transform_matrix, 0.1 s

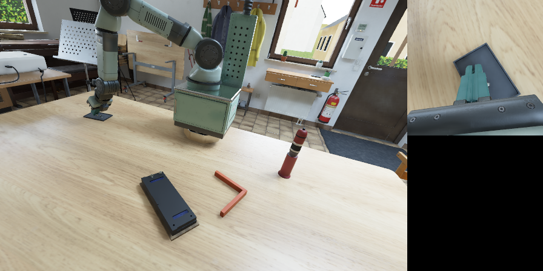R 151 -547 31, -13 -63 -76, -98 21 0, 3. Camera 804 250 458, -84 -25 -49, -35 93 12
matrix: -0.161 -0.978 -0.130 0.151 -0.747 0.207 -0.632 -0.547 0.645 -0.004 -0.764 0.031; gripper: 0.003

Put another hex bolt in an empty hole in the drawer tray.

matrix: -0.161 -0.978 -0.131 0.150 -0.747 0.207 -0.631 -0.554 0.645 -0.004 -0.764 0.042; gripper: 0.001
